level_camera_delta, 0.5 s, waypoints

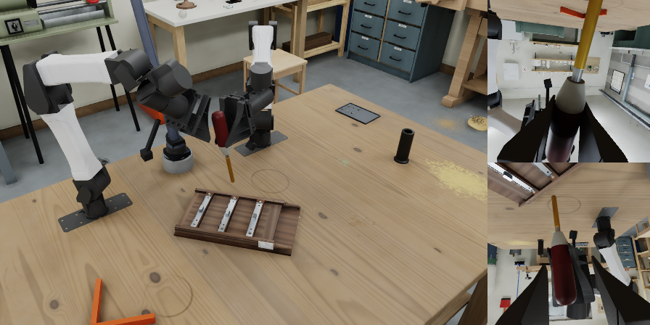R -121 531 873, 59 64 49, -71 12 70, 58. L -63 568 900, -64 11 -76, 75 -12 -65, 35. Camera 782, -1 58 82, 100 2 0

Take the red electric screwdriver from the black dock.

R500500500500500500499 L477505508500509500495
